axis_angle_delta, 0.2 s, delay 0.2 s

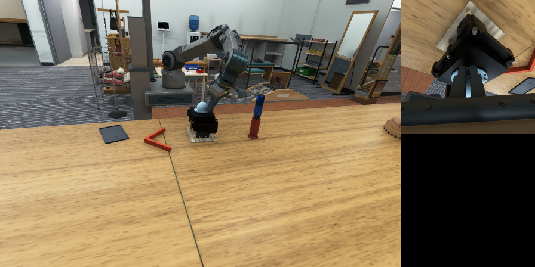R 114 -558 139, -26 33 -91, -78 -62 0, 6. Base. Camera -184 -1333 458, 28 84 -47, 95 -29 6

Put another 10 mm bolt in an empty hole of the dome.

position: 0.0 0.0 -0.5; gripper: 0.4
base: 0.0 0.0 0.0
